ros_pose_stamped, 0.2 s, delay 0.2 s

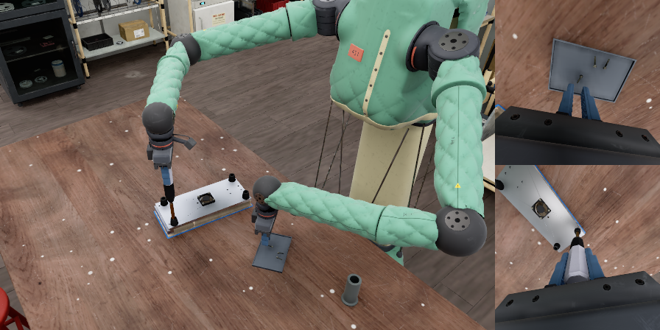R 853 -134 239, 0 0 -100, 55 83 0, 29. L 655 103 34, 0 0 -100, 81 59 0, 15. Base. Camera 1261 790 1061, -48 -62 -62, -79 61 0
right_pose: {position: {x: 0.8534, y: -0.1336, z: 0.2392}, orientation: {x: 0.288, y: 0.958, z: 0.001, w: 0.001}}
right_gripper: {position: 0.0292}
left_pose: {position: {x: 0.6546, y: 0.1033, z: 0.0342}, orientation: {x: -0.454, y: -0.891, z: -0.001, w: 0.003}}
left_gripper: {position: 0.0151}
base: {forward: 0.0000, left: 0.0000, turn_left: 0.000}

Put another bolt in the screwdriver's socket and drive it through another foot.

right_pose: {position: {x: 0.8532, y: -0.1338, z: 0.2436}, orientation: {x: 0.288, y: 0.957, z: 0.001, w: 0.001}}
right_gripper: {position: 0.0189}
left_pose: {position: {x: 0.6548, y: 0.1032, z: 0.0341}, orientation: {x: -0.454, y: -0.891, z: -0.001, w: 0.002}}
base: {forward: 0.0000, left: -0.0001, turn_left: 0.000}
